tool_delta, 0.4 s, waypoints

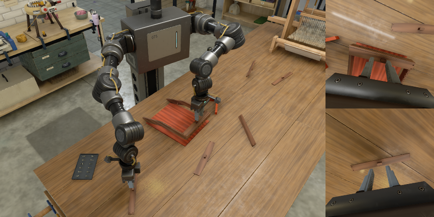R -159 936 591, 0 100 0, -2 0 100, 34. L 166 891 943, 0 100 0, -60 0 -80, 34. Base. Camera 1008, -2 66 75, 100 3 0

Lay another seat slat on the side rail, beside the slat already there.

R500500500 L535381487501500449500 B500500500
